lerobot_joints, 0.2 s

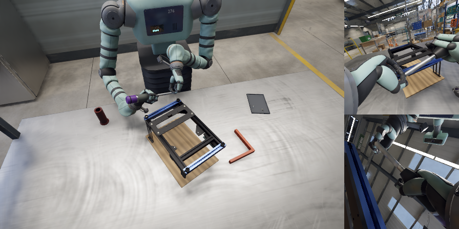R joints 12 24 -20 92 -26 66 -16, 468 -117 211, 81 54 24, -46 34 82, 0, tips 30 55 85, 16 29 61, 5 27 61. L joints 16 3 -50 127 3 -106 111, 387 -29 158, 36 -45 -82, -90 -38 -19, 0, tips 16 -35 90, 16 -45 92, 6 -37 56. Torso joints 255. Base. Camera 993 -133 744, -63 10 -77, 20 98 -4
{"right_j1.pos": 11.9, "right_j2.pos": 24.1, "right_j3.pos": -19.9, "right_j4.pos": 91.6, "right_j5.pos": -26.4, "right_j6.pos": 65.9, "right_j7.pos": -16.3, "right_grip.pos": 0, "right_thumb_x.pos": 30.3, "right_thumb_y.pos": 54.9, "right_thumb_z.pos": 85.1, "right_index_x.pos": 16.3, "right_index_y.pos": 28.6, "right_index_z.pos": 61.2, "right_middle_x.pos": 4.7, "right_middle_y.pos": 27.3, "right_middle_z.pos": 61.0, "left_j1.pos": 16.0, "left_j2.pos": 3.0, "left_j3.pos": -49.7, "left_j4.pos": 127.4, "left_j5.pos": 3.1, "left_j6.pos": -106.0, "left_j7.pos": 111.3, "left_grip.pos": 0, "left_thumb_x.pos": 15.6, "left_thumb_y.pos": -34.8, "left_thumb_z.pos": 90.3, "left_index_x.pos": 15.8, "left_index_y.pos": -45.3, "left_index_z.pos": 91.6, "left_middle_x.pos": 5.8, "left_middle_y.pos": -37.3, "left_middle_z.pos": 56.2, "t1.pos": 254.8, "forward.pos": 0.0, "left.pos": 0.0, "turn_left.pos": 0.0}

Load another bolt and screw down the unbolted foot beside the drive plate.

{"right_j1.pos": 14.1, "right_j2.pos": 23.1, "right_j3.pos": -20.2, "right_j4.pos": 87.6, "right_j5.pos": -28.7, "right_j6.pos": 74.2, "right_j7.pos": -21.2, "right_grip.pos": 0, "right_thumb_x.pos": 27.8, "right_thumb_y.pos": 57.9, "right_thumb_z.pos": 83.5, "right_index_x.pos": 18.2, "right_index_y.pos": 37.5, "right_index_z.pos": 45.7, "right_middle_x.pos": 4.6, "right_middle_y.pos": 39.1, "right_middle_z.pos": 46.3, "left_j1.pos": 15.9, "left_j2.pos": 3.0, "left_j3.pos": -49.7, "left_j4.pos": 127.4, "left_j5.pos": 3.0, "left_j6.pos": -106.1, "left_j7.pos": 111.3, "left_grip.pos": 0, "left_thumb_x.pos": 16.0, "left_thumb_y.pos": -37.7, "left_thumb_z.pos": 88.8, "left_index_x.pos": 16.6, "left_index_y.pos": -42.3, "left_index_z.pos": 89.9, "left_middle_x.pos": 5.2, "left_middle_y.pos": -37.3, "left_middle_z.pos": 56.1, "t1.pos": 254.9, "forward.pos": 0.0, "left.pos": 0.0, "turn_left.pos": 0.0}
